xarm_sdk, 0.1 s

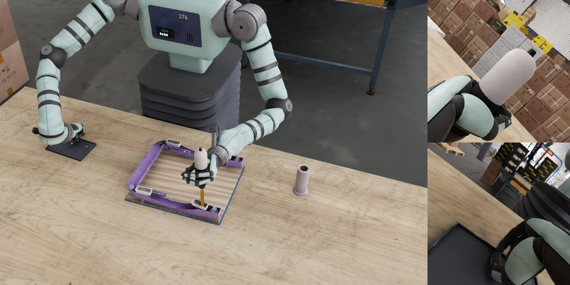R 401 -261 1, -21 -15 -97, -97 14 19, 0, tips 15 34 90, 16 45 91, 6 37 57. L 593 255 185, 71 -71 1, -71 -71 3, 0, tips 13 -32 102, 17 -37 103, 3 -36 101. Base. Camera 1477 688 1132, -71 -28 -64, -37 93 1
right.set_servo_cartesian([401.3, -260.7, 1.2, 168.8, -9.9, -96.2])
right.set_gripper_position(0)
right.move_thumb(15.1, 34.0, 89.8)
right.move_index(15.8, 45.4, 90.6)
right.move_middle(5.6, 36.7, 56.7)
left.set_servo_cartesian([592.9, 255.4, 185.4, 69.0, -87.9, 66.1])
left.set_gripper_position(0)
left.move_thumb(12.7, -31.7, 101.9)
left.move_index(17.1, -36.6, 103.2)
left.move_middle(3.5, -35.6, 100.9)
base.move(0.0, 0.0, 0.0)

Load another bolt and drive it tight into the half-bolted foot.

right.set_servo_cartesian([401.4, -260.9, 0.7, 168.7, -9.9, -96.2])
right.move_thumb(15.5, 36.2, 88.7)
right.move_index(15.8, 42.7, 89.9)
right.move_middle(5.5, 37.7, 54.7)
left.set_servo_cartesian([593.3, 255.3, 184.9, 65.9, -87.7, 69.3])
left.move_thumb(19.3, -49.4, 95.0)
left.move_index(15.0, -15.5, 89.1)
left.move_middle(3.7, -35.2, 100.9)
